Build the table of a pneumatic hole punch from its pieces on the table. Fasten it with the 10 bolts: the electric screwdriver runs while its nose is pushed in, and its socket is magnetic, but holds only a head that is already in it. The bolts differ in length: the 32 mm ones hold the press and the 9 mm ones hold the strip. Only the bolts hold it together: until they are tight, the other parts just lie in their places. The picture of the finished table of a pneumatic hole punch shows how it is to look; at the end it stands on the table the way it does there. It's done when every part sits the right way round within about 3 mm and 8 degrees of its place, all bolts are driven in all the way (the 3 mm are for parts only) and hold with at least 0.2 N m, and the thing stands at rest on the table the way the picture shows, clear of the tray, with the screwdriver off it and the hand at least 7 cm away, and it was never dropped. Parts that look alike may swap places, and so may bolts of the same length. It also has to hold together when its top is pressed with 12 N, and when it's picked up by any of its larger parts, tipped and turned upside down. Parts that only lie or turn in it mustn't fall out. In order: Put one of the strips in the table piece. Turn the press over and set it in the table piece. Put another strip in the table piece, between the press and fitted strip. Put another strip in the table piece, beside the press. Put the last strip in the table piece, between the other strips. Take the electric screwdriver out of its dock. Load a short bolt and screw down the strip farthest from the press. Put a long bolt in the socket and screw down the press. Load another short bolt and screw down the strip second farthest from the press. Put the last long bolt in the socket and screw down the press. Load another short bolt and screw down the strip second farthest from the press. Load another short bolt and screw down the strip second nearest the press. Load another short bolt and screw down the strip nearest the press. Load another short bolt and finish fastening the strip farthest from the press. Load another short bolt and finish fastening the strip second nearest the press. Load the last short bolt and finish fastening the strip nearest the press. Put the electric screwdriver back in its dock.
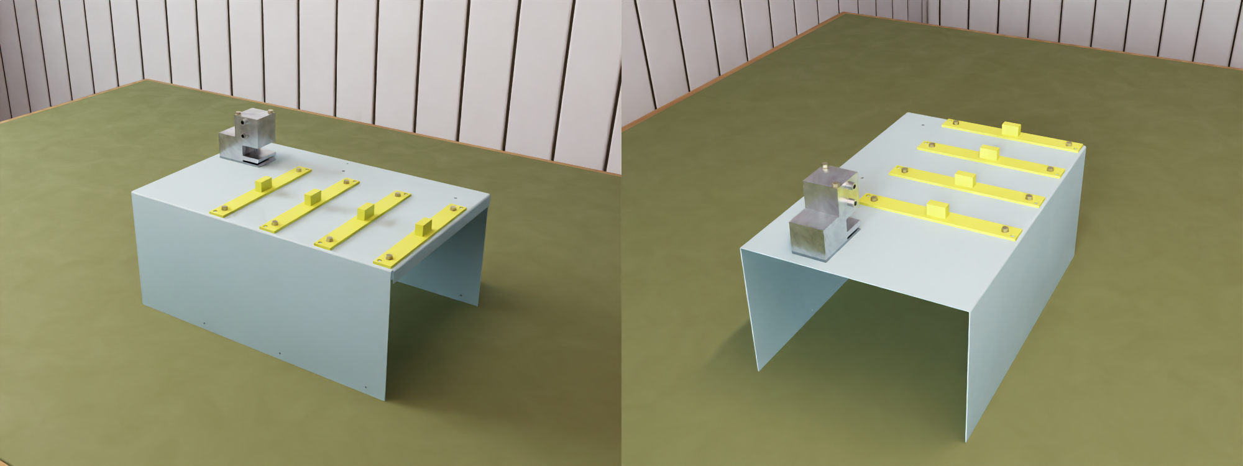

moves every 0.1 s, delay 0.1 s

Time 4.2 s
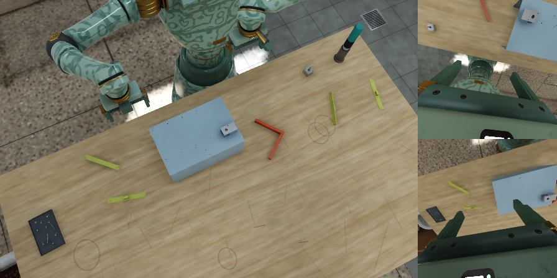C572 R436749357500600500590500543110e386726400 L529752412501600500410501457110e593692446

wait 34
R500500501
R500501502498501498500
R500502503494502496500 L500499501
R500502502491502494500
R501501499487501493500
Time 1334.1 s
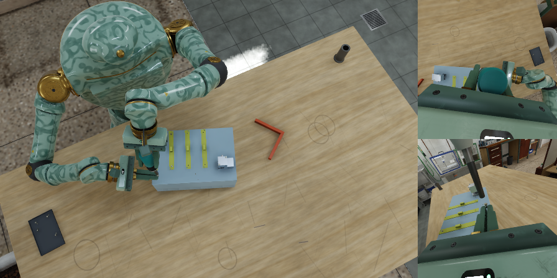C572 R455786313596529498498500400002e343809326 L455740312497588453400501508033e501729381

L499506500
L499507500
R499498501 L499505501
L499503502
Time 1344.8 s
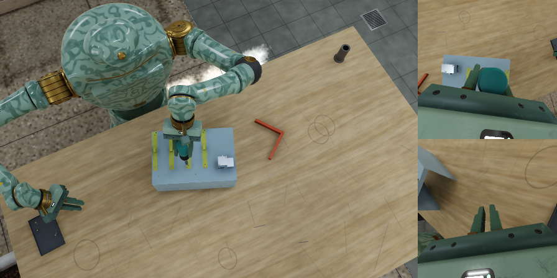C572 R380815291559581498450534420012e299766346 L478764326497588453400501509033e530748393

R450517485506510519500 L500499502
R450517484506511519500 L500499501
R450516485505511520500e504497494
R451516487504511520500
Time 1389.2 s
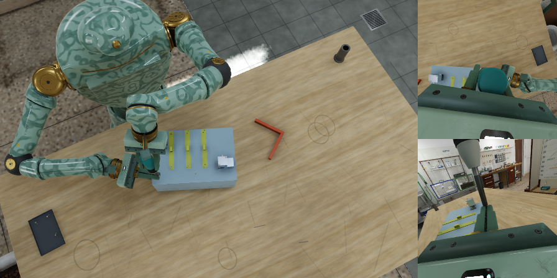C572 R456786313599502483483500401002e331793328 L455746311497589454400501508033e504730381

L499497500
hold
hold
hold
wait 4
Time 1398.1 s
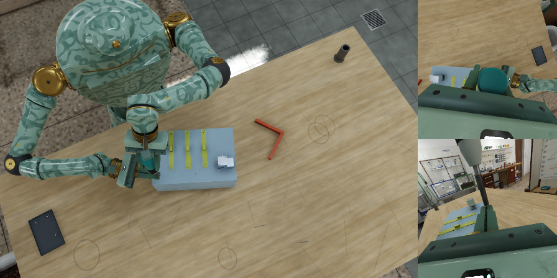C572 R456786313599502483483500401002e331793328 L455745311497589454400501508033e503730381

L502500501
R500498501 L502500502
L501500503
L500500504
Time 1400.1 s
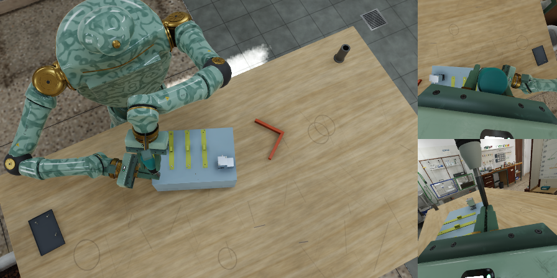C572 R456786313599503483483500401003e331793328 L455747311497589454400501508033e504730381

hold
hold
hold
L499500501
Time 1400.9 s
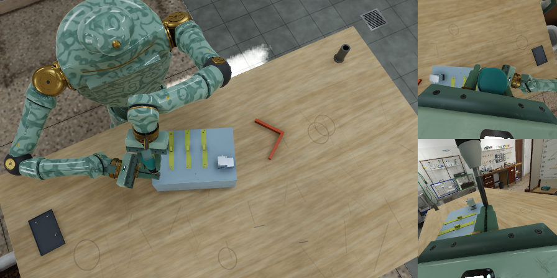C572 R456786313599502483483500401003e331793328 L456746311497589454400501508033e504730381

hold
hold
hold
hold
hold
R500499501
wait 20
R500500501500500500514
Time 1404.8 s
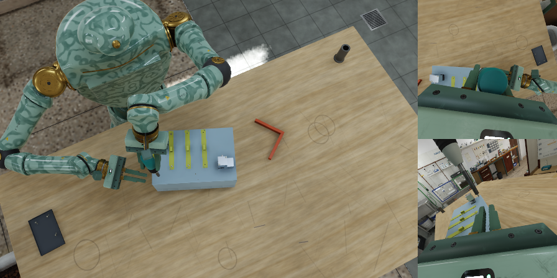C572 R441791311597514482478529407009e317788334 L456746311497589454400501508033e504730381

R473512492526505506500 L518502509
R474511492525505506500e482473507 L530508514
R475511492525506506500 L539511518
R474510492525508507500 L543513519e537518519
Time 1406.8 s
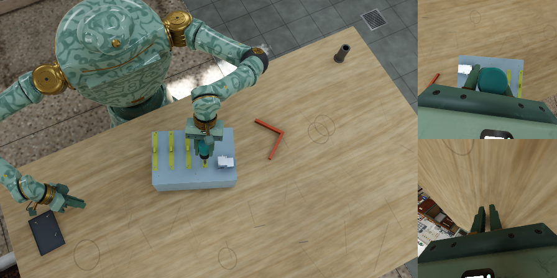C572 R382814293557582489446547569011e298766348 L494765327497589454400501508033e536750403

R471510491515521508500
R471511491514521508500
R471510492513522509500
R472509492512522509500
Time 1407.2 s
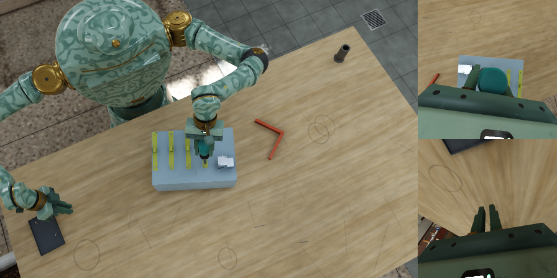C572 R369819289543590491468524592011e298766348 L494765327497589454400501508033e536750403

R473508491511522509500
R473508490510523509500
R472508490510524510500
R471509491509524510500
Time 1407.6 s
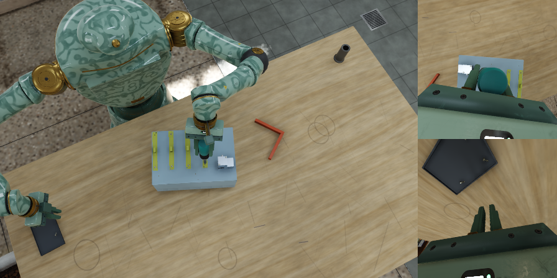C572 R359822285530595493496508600011e299767347 L494765327497589454400501508033e536750403

R470510492507524510500
R470511493506524510500
R471510493505524510500
R472510493505524509500
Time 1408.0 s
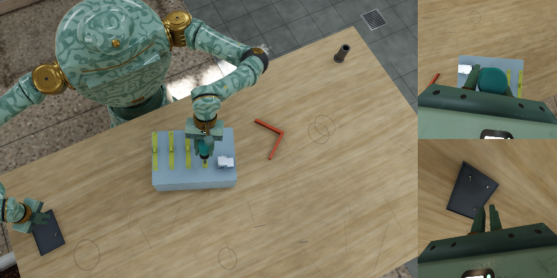C572 R346827281514599496532499595011e300768345 L494765327497589454400501508033e536750403

R474513494504522509500
R479515496503517508500
R485514497502512505500
R491513498501507503500
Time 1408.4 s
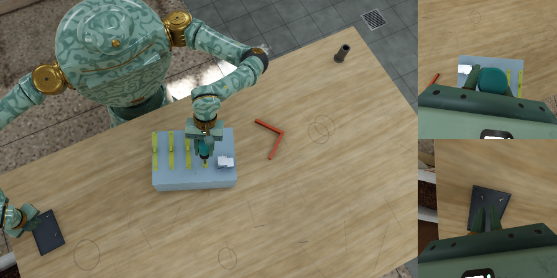C572 R335833278501600500560499580011e303770343 L494765327497589454400501508033e536750403

R496511500
R498507501
R499503501
hold
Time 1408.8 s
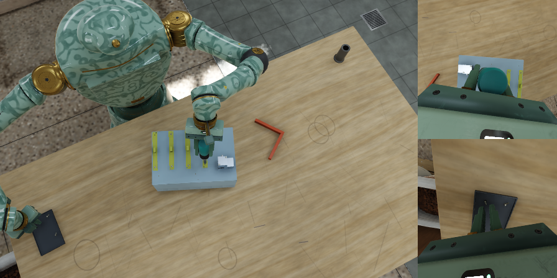C572 R334837278500600500562500579011e303771342 L494765327497589454400501508033e536750403

hold
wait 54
L500499501
R500501501500501500500 L500500501
R499503501 L500501500
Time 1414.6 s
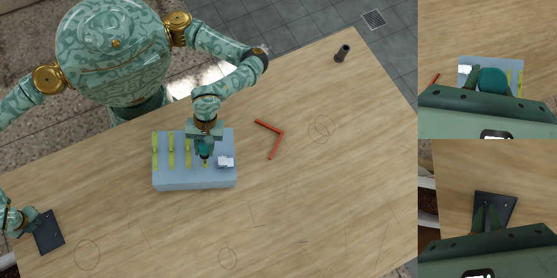C572 R334837278500600500561500579011e303771342 L494765327497589454400501508033e536750403

R499503500500501500500 L499503500
R499504500 L499504500
R499504500 L499504501
R499504501 L499502501
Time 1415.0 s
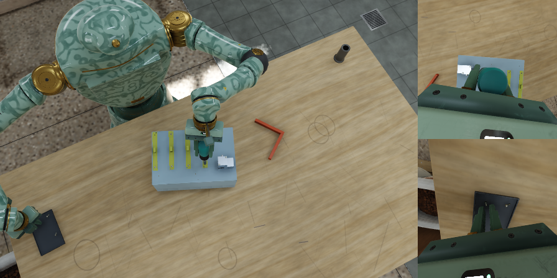C572 R334839278500600500563500578011e303772342 L494767327497589454400501508033e537752402

R500504501 L499500502
R500503501 L500500502
R500502500499501500503 L500500501
L500500501
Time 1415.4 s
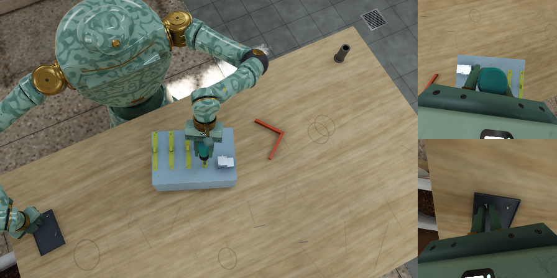C572 R334841278500600500563500578011e304772342 L494768327497589454400501508033e537752403

R500500500500500500495 L499500501
L499500501
hold
hold
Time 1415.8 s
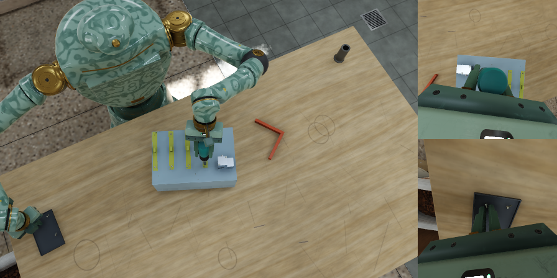C572 R334841278500600500563500578008e304772342 L494769327497589454400501508033e537753403

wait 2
R500500501500500500503
R500500501500500500503
R499500500500500500496
hold
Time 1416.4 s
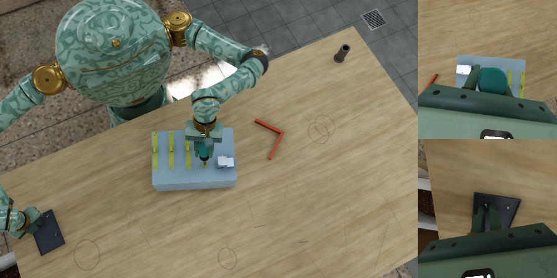C572 R334841278500600500563500578011e304772342 L494769327497589454400501508033e537753403

hold
hold
R500500501500500500495
hold
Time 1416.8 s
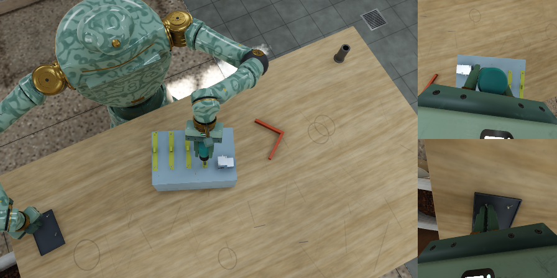C572 R334841278500600500563500578002e304772342 L494769327497589454400501508033e537753403

hold
hold
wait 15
R500498500 L500499501
R500495500
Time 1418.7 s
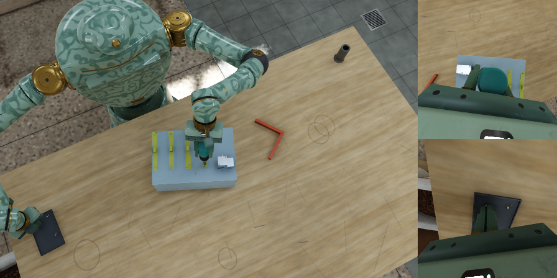C572 R334841278499600500563500578002e304772342 L494769327497589454400501508033e537753403

R503490502499498499500 L500500502
R507487504499494498500 L500500502
R513485506499488496500
R519484507498482494500
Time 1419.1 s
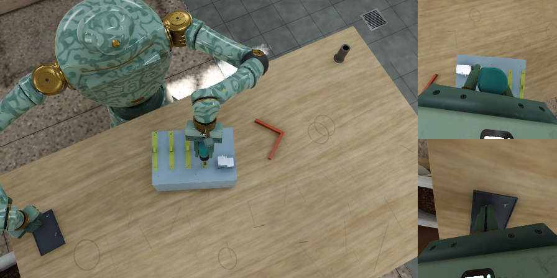C572 R335838278501600499560500580002e303771343 L494770327497589454400501508033e537753403

R524485508497478493500
R527486509496475492500
R529487509495474491500
R530486509494474491500
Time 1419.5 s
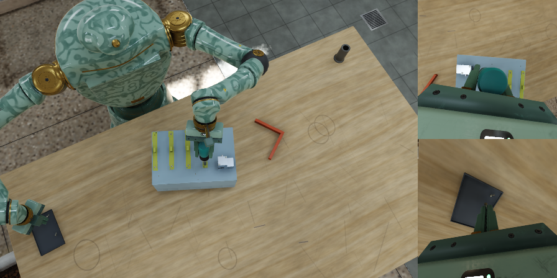C572 R345831282511599497532499595002e301769344 L494770327497589454400501508033e537753403

R530486509493474492500
R529487509493474492500
R529487509492475492500
R530487509491475492500 L499499502501500500500
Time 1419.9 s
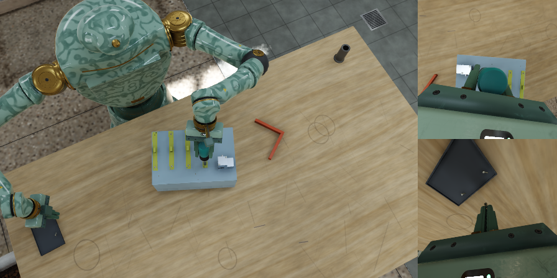C572 R358826285525597494493508599002e300768345 L494770327497589454400501508033e537753403

R530487510490475492500
R530487510489475492500
R529487509488476492500
R529488509487476492500
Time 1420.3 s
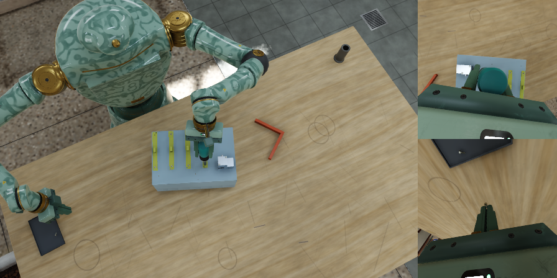C572 R371820289538592492458525588002e300768345 L494770327497589454400501508033e537753403

R530487510486477493500
R530486510485477493500e502498497
R530485510485477493500
R530485510484478493500
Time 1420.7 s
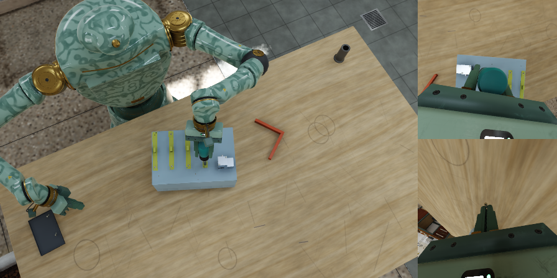C572 R384815293551586490435546561002e301768345 L494770327497589454400501508033e537753403

R530486511483479493500
R529487511483479493500
R528488511482480494500
R527488511481480494500
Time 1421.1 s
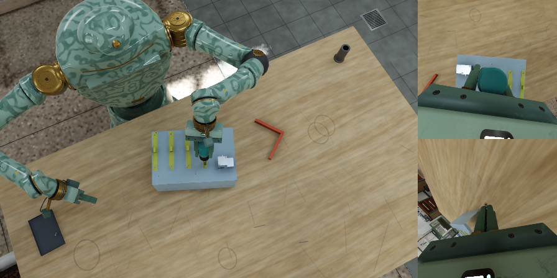C572 R397810297563577488426563524002e302769343 L494770327497589454400501508033e537753403

R527486511480481494500
R527484512480482494500
R527484511479482494500
R527485510479483494500
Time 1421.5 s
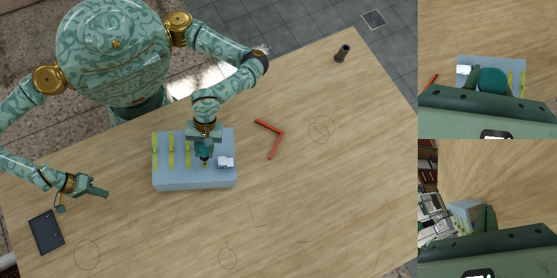C572 R409804302572568486431570482002e305771340 L494770327497589454400501508033e537753403

R528486509478484494500e509503491
R528486509477484494500
R528485510477485495500
R528485509477486495500
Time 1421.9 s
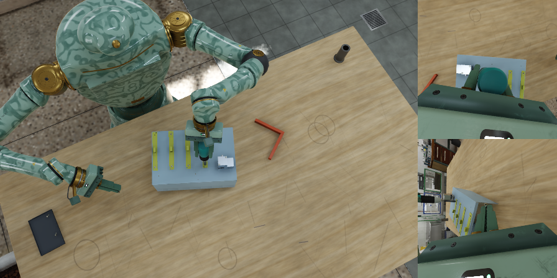C572 R421798305581556485446563444002e309773337 L494770327497589454400501508033e537753403

R529485509476487495500
R529485510475488494500
R528485512475488494500
R526485512475489495500
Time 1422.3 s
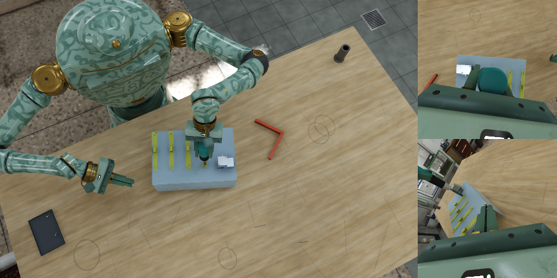C572 R434792309588545484464540415002e316776331 L494770327497589454400501508033e537753403

R527486510476491496500e519505488
R529488508479492496500
R527491506485494497500
R523495503491497498500
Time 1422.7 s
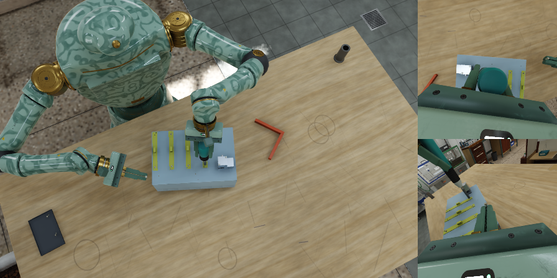C572 R446786313593533484480509402002e324779326 L494770327497589454400501508033e537753403

R517498501495498498500
R511500500498499499500
R505501500
hold
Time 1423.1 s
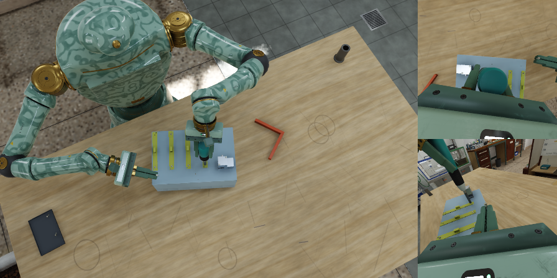C572 R455786313594529484484500401002e332782323 L494770327497589454400501508033e537753403

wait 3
R500499501
hold
hold
L500499501
L500501501
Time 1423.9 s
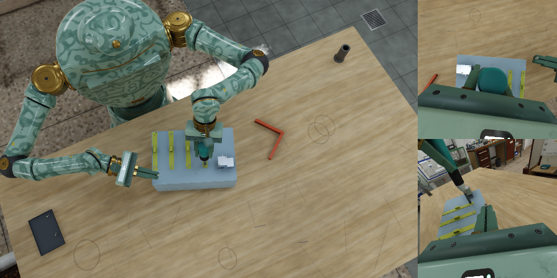C572 R455786313594529484484500401002e332782323 L494770327497589454400501508033e537753403

L500503501
L500505501
L500505501
hold
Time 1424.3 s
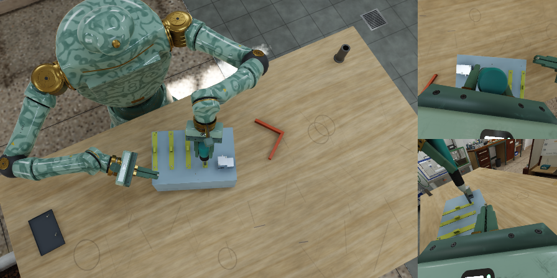C572 R455786313594529484484500401002e332782323 L494770327497589454400501508033e537754403

hold
hold
L499503500
hold
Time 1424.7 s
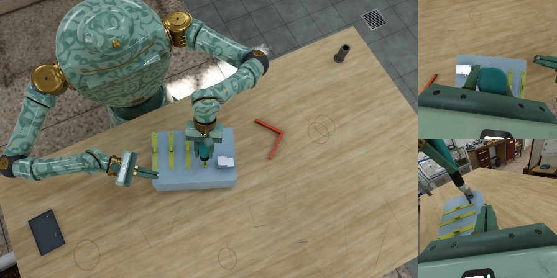C572 R455786313594529484484500401002e332782323 L494771327497588454400501508033e537754403

L499504501
hold
hold
hold
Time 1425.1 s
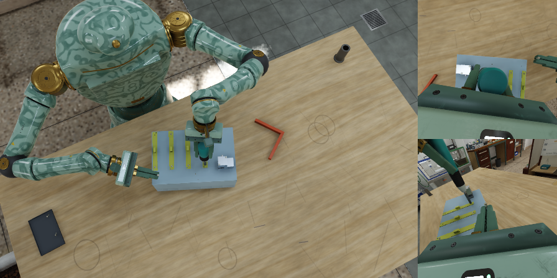C572 R455786313594529484484500401002e332782323 L494771327498588453400502508033e537754403

hold
hold
hold
hold
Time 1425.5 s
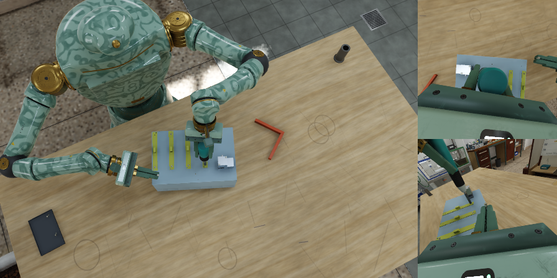C572 R455786313594529484484500401002e332782323 L494771327498589454400502508033e537754403

hold
hold
hold
L500503500
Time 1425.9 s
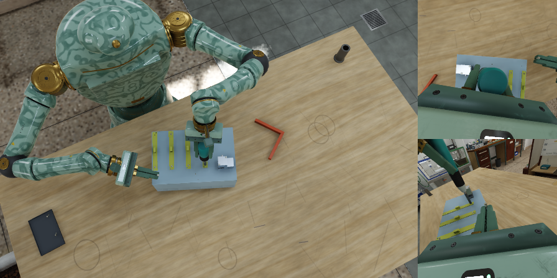C572 R455786313594529484484500401002e332782323 L494771327497589454400502508033e537754403

hold
hold
L500503501
hold
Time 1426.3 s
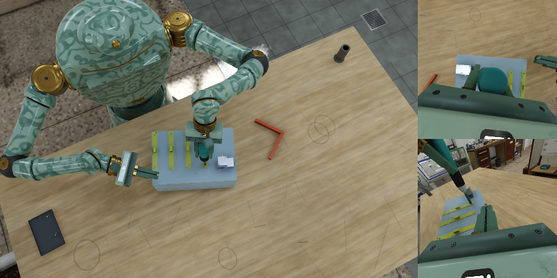C572 R455786313594529484484500401002e332782323 L494771327497589454400501508033e537754403

hold
hold
L499503501
hold
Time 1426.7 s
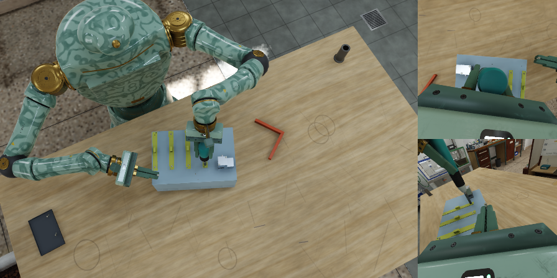C572 R455786313594529484484500401002e332782323 L494771327497589454400501508033e537754403

L499503501
hold
L500504501
hold
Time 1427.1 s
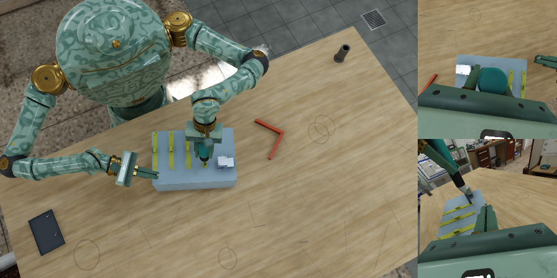C572 R455786313594529484484500401002e332782323 L494771327497589454400502508033e537754403

hold
hold
hold
hold
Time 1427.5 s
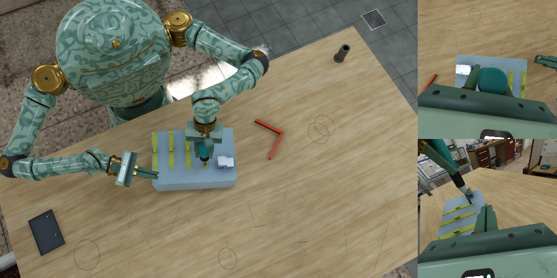C572 R455786313594529484484500401002e332782323 L494772327497588453400501508033e538755403

hold
hold
L499504500
hold
L499504500
L499504500
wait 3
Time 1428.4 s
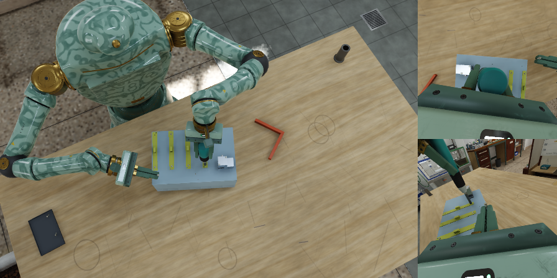C572 R455786313594529484484500401002e332782323 L494772327498589454400502508033e537755403

hold
hold
hold
hold
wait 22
